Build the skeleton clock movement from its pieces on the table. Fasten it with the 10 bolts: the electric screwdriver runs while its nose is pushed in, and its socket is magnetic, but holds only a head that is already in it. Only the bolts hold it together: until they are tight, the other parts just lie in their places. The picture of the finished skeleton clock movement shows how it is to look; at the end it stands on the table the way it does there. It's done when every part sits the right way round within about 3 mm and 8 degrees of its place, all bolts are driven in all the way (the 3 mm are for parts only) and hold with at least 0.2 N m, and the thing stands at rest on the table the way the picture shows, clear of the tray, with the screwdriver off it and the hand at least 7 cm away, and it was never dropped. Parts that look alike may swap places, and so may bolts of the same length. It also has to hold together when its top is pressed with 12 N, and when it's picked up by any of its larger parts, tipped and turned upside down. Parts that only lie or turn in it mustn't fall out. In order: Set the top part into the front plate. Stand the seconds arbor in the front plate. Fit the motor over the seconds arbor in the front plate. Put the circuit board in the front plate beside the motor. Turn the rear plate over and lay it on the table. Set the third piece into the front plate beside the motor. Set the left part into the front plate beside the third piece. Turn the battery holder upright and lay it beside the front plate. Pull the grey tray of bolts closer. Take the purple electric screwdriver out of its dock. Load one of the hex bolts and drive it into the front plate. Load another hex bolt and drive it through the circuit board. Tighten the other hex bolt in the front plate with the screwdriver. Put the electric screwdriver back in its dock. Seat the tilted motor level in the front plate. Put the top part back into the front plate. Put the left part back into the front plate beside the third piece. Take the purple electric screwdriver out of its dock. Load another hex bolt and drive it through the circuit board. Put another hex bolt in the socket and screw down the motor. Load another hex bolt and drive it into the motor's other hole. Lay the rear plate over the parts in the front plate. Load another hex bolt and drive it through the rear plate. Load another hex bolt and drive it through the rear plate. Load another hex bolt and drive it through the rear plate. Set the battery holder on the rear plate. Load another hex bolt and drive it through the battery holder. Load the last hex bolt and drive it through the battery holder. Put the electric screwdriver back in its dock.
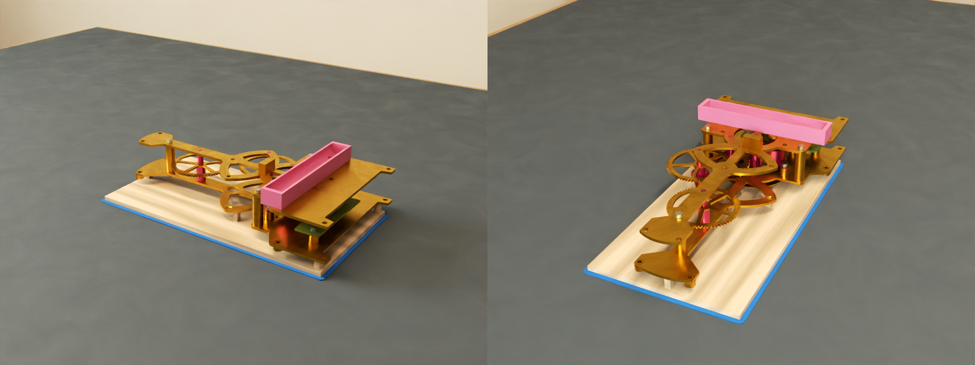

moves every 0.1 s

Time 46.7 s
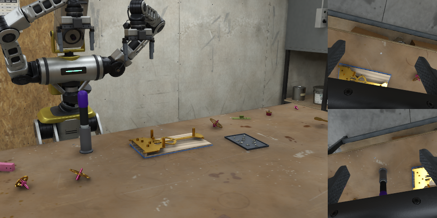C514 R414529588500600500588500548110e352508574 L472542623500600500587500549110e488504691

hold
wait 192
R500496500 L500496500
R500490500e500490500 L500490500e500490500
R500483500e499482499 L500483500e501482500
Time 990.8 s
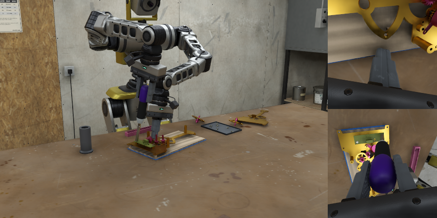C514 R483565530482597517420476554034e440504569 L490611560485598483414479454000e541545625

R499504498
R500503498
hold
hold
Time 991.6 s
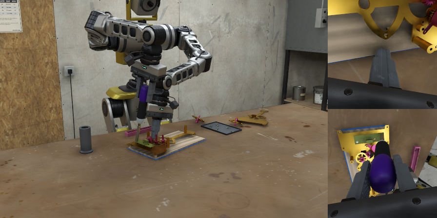C514 R483565530482597517420476555034e440504569 L490611560485598484414479454000e541545625

hold
R499504498
R499503497
hold
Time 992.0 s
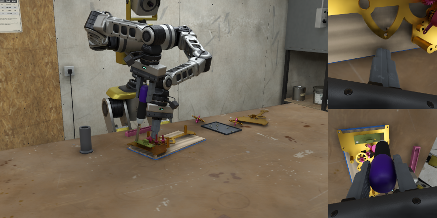C514 R483565530483597517420476554034e440504569 L490611560485598483414479454000e541545625

hold
hold
hold
hold
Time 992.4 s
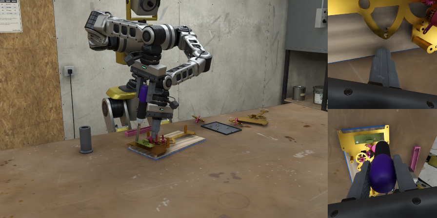C514 R483565530483597517420476554034e440504569 L490611560485598483414479454000e541545625

hold
hold
R501504496501500503500
R504504494502500505500
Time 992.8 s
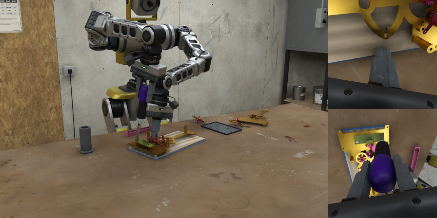C514 R483565530482597518420475554034e442505569 L490611560485598483414479454000e541545625

R505506494502499505500
R505505494503499505500
hold
R503504496
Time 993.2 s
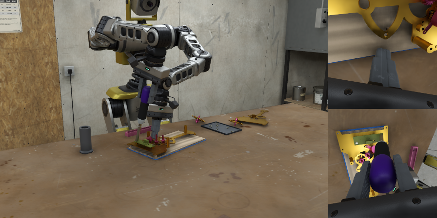C514 R484565529477595520421470553034e450509571 L490611560485598483414479454000e541545625

R502505497 L502519502
R502504499
hold
hold
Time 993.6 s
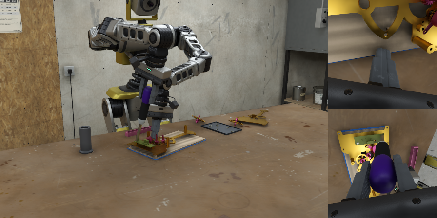C514 R485566528477595520421469553034e451510571 L490611560485598484414479454000e541545625

hold
hold
hold
hold
